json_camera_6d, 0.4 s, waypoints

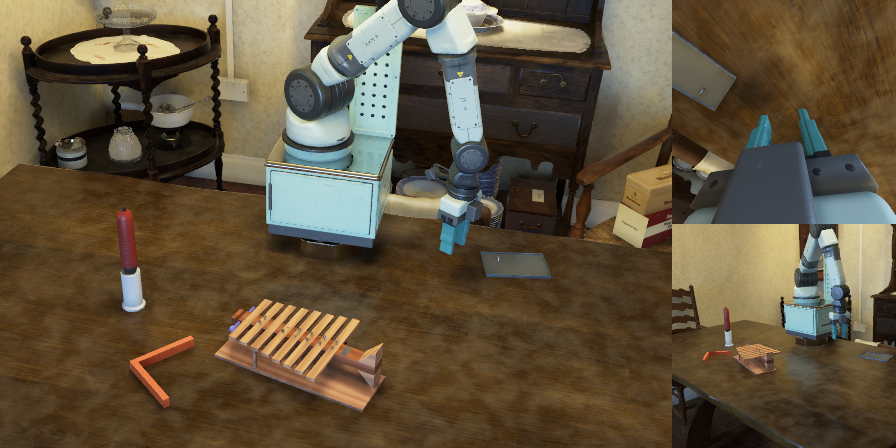R 253 40 1828, -8 85 53, -62 37 -69, 41. Camera 1072, 4 -86 -51
{"arm": {"position": [0.253, 0.040, 1.828], "rotation": [0.778, 0.384, -0.498, -0.624, 0.372, -0.687], "gripper": 0.041}}

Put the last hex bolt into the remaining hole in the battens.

{"arm": {"position": [0.317, 0.032, 1.889], "rotation": [0.394, 0.453, -0.800, -0.919, 0.176, -0.353], "gripper": 0.042}}
